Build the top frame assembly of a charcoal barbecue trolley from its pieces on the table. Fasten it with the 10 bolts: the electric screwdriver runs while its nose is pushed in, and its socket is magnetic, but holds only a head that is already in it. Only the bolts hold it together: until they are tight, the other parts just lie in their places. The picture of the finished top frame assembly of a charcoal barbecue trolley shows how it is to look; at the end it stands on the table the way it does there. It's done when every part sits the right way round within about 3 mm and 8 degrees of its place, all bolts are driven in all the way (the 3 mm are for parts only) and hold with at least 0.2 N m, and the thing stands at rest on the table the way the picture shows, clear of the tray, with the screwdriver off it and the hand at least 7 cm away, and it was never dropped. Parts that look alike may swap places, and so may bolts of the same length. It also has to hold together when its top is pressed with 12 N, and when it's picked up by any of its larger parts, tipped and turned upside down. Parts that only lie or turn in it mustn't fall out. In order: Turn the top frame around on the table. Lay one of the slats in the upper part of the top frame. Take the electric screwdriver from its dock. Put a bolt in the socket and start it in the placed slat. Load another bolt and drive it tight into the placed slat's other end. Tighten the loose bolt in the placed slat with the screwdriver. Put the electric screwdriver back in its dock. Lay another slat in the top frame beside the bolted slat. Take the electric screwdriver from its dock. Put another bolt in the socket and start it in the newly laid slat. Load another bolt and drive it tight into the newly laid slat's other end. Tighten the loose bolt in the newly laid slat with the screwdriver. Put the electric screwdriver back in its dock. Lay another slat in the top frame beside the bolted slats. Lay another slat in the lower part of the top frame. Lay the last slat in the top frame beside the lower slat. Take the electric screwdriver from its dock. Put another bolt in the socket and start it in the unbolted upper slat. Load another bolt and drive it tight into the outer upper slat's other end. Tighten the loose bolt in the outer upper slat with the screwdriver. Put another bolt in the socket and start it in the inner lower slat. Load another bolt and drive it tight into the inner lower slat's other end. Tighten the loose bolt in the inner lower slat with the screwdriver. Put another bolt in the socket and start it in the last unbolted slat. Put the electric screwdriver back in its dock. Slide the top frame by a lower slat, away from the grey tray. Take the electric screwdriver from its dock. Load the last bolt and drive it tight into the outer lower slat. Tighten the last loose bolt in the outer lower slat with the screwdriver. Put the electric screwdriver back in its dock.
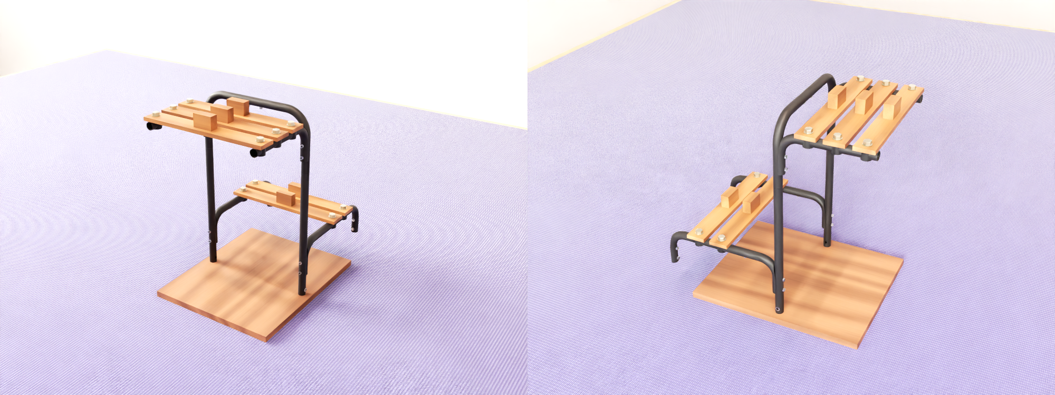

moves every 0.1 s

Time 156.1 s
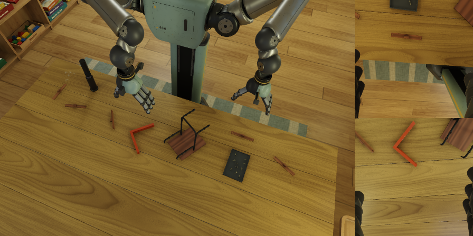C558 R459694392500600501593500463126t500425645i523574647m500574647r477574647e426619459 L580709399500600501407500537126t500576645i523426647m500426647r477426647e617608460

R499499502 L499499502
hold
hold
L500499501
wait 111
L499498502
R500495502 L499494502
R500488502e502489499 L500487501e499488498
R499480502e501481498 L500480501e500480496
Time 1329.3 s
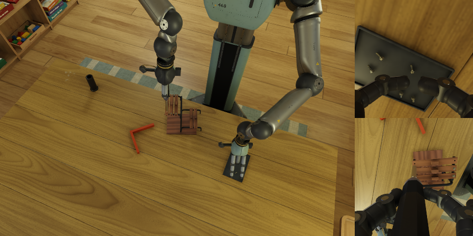C558 R490697406496600498502502600021t500478644i523577645m500517645r477578645e457599468 L570775367497600494509507599009t500514629i523397629m500488631r477398629e635688407

L497492509501515506500
L497491511501518508500
L497490512500521509500
L497489513499522509500
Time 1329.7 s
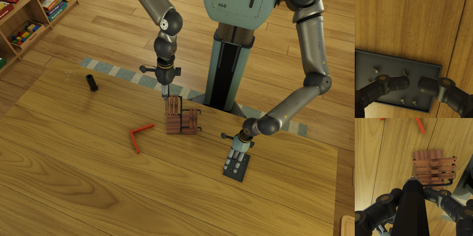C558 R490697406496600498502502600021t500478644i523577645m500517645r477578645e457599468 L568771371484599497536509593009t500514629i523397629m500488631r477398629e643688409

L496489513498522510500
L495489513498522511500
L495489513497522511500
L496490513496522511500
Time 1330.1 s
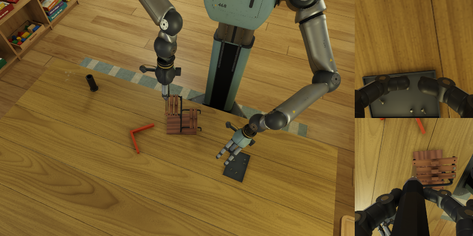C558 R490697406496600498502502600021t500478644i523577645m500517645r477578645e457599468 L566767377469595501562520576009t500514629i523397629m500488631r477398629e652687411

L496490514495522511500
L495489513494521511500
L495490513494520511500
L496490512493520512500
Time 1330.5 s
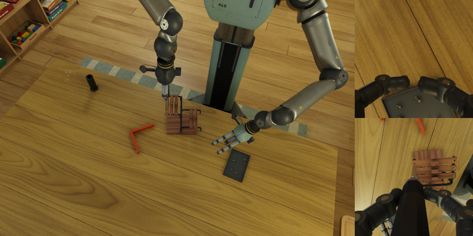C558 R490697406496600498502502600021t500478644i523577645m500517645r477578645e457599468 L564762382454589505578537550009t500514629i523397629m500488631r477398629e659686414

L496490513492520512500
L495490513491520512500
L495491514490520512500
R500496501 L495491513490518512500
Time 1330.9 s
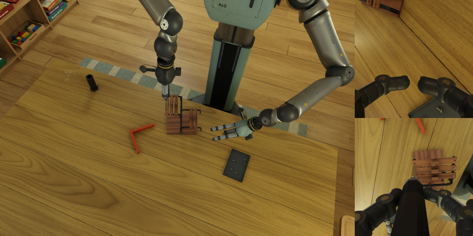C558 R490697406496600498502502600021t500478644i523577645m500517645r477578645e457599468 L561758387441580508580556520009t500514629i523397629m500488631r477398629e666685417

R502494502 L495490514489518513500
R507492503 L496490514488517513500
R514491505500501500500 L496490514487517513500
R522490507500502500500 L496489513487516514500e510495505
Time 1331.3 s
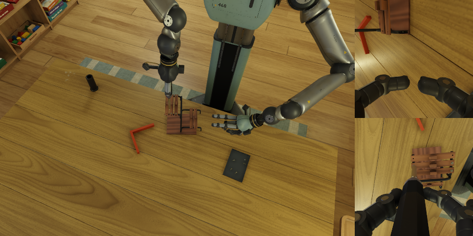C558 R494694407496600498503502600021t500478644i523577645m500517645r477578645e458598467 L559754393429570511569572489009t500514629i523397629m500488631r477398629e672683421

R530490510500503500500 L495489513486516514500
R538492512500503500500 L495490513485515514500
R544494513500503500500 L494490514485514514500
R547494513500504500500e523493485 L495490514485513514500
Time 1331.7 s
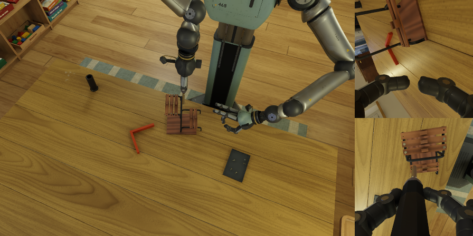C558 R511691412495600498508502600021t500478644i523577645m500517645r477578645e464596464 L556750398419557514547578459009t500514629i523397629m500488631r477398629e676682424

R547494513500504500500e530485487 L495490513484512514500
R546495513500504500500 L496490514484512514500
R547495513500504500500e529492486 L495490514483511514500
R545496513500504499500 L495491513483510514500
